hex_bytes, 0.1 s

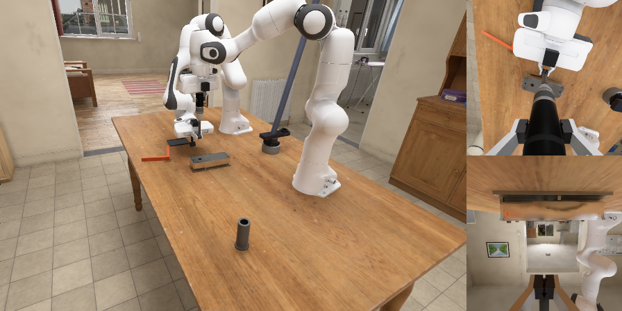R -137 513 1200, 48 21 -85, 87 -1 49, 3. L -133 322 1191, 0 100 0, 73 -1 69, 37. Camera 630, 3 45 89, 100 -6 0

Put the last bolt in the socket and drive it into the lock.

800800800800800800FEF803802810800800800A94
